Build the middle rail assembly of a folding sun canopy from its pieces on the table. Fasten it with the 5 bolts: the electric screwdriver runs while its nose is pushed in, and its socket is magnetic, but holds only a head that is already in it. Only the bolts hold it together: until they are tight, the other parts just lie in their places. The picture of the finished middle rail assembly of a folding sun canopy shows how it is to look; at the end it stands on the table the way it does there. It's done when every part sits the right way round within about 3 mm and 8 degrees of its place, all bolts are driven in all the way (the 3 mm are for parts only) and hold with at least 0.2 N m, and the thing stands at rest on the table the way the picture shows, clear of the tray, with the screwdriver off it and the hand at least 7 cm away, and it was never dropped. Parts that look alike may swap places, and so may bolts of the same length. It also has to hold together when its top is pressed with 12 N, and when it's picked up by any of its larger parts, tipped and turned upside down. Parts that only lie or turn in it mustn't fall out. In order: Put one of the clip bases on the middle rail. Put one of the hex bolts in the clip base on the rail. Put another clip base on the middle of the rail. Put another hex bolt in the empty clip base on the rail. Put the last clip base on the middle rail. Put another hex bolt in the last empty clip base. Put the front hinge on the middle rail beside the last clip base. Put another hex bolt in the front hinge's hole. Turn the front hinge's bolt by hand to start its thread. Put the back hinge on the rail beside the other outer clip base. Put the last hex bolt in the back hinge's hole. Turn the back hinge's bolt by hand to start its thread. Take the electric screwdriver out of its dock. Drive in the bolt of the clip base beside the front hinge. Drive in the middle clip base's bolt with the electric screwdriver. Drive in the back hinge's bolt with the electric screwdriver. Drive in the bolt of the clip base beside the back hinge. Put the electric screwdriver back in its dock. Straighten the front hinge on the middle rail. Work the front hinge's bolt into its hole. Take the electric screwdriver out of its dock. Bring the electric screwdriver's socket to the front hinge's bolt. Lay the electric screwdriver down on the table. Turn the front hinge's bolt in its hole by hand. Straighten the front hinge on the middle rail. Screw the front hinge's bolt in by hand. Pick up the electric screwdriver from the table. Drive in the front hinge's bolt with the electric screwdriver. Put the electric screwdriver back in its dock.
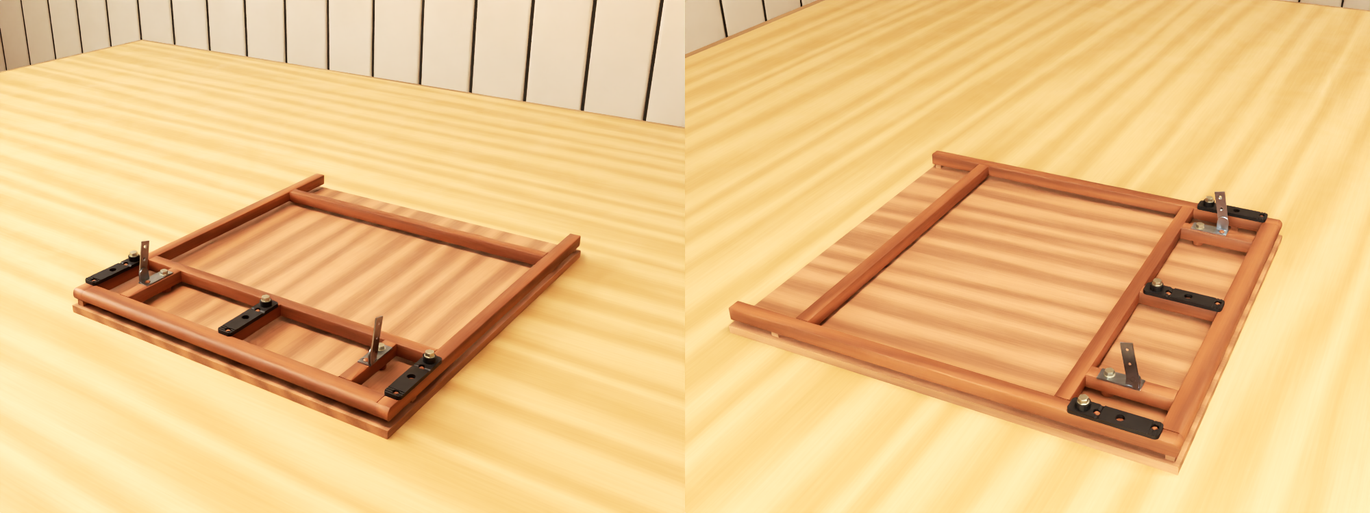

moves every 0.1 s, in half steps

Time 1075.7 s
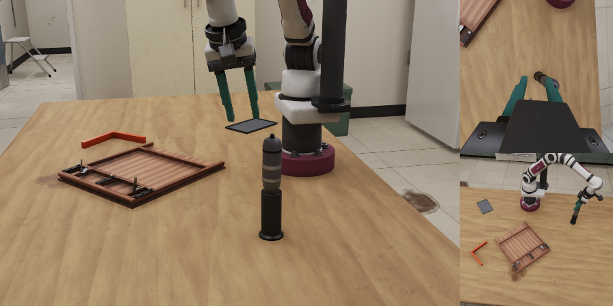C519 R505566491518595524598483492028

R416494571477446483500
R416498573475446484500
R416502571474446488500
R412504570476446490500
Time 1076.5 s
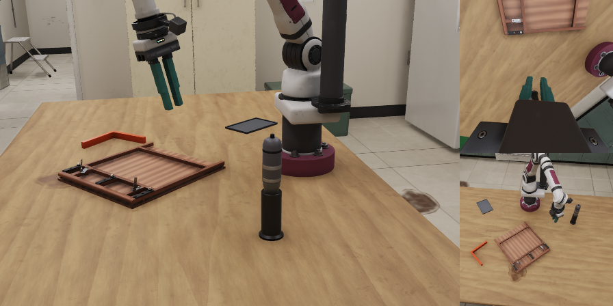C519 R470568521521598503570483569015

R417528569476446505500
R418532570478446507500
R418536570479448512500
R417540569480448514500
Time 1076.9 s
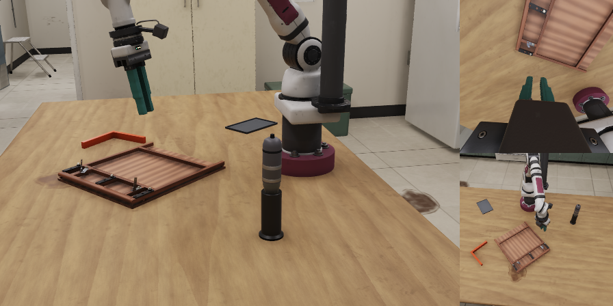C519 R454575535517598493540499592015

R415542567482448514500
R415546567482448516500
R415550567484450517500
R417554567487452520500
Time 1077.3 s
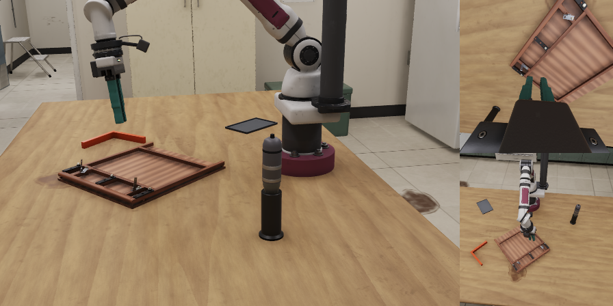C519 R437584549512598486504514599015

R420558564489452522500
R422560562491452523500
R425562561493454521500
R427564559493456521500
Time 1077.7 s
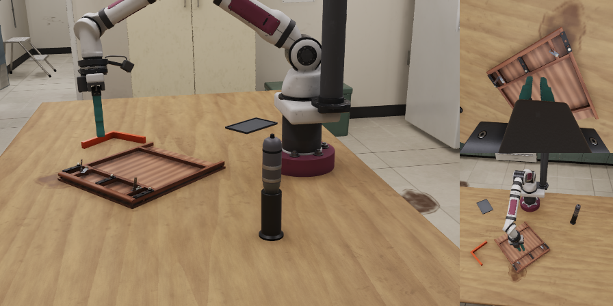C519 R421597562504598482469519593015

R437566549496462519500
R449568536498470518500
R465562519499482512500
R478554507500492508500
